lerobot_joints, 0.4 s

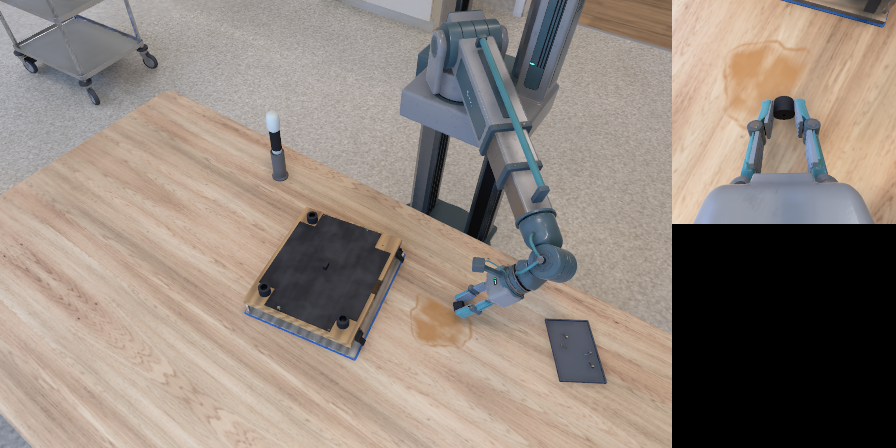R joints -44 78 81 84 -38 -90 -72, 559 306 34, 32 -54 -78, -86 -50 0, 26. Torso joints 605. Base. Camera 1215 450 1032, -52 -40 -76, -59 80 -2
{"j1.pos": -44.5, "j2.pos": 78.5, "j3.pos": 81.4, "j4.pos": 83.5, "j5.pos": -37.5, "j6.pos": -89.6, "j7.pos": -71.8, "grip.pos": 28, "t1.pos": 605.0, "forward.pos": 0.0, "left.pos": 0.0, "turn_left.pos": 0.0}

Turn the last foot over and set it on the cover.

{"j1.pos": -49.9, "j2.pos": 72.1, "j3.pos": 101.2, "j4.pos": 103.3, "j5.pos": -57.2, "j6.pos": -97.9, "j7.pos": -64.7, "grip.pos": 0, "t1.pos": 605.1, "forward.pos": 0.0, "left.pos": 0.1, "turn_left.pos": 0.0}
